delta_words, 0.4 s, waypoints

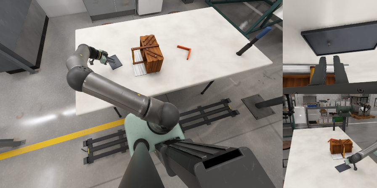R -236 612 574, 59 75 30, -46 0 89, 13. Base. Camera 662, 0 91 40, 100 0 0

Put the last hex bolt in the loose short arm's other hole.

R left 2 down 32 ccw 2
